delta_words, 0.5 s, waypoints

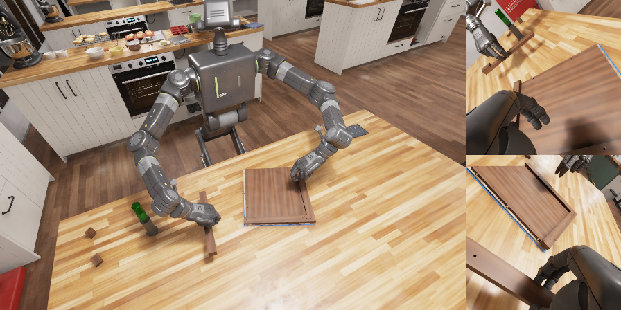R -153 770 440, 0 100 -1, 98 0 22, 24, tips 15 26 124, 24 65 126, 6 66 125, -10 43 56, -22 42 51. L 241 740 625, 0 100 1, 97 0 25, 45, tips 15 -17 124, 23 -77 125, 6 -77 125, -10 -40 66, -21 -39 60. Base. Camera 850, -5 69 72, 100 7 0

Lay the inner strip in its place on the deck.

R right 32 up 10 away 42 ccw 33 close 15t502517496i499491497m500494498r500500500l501499501 L right 0 close 1t500500500i500500500m500500500r500500500l500500499 B500500500
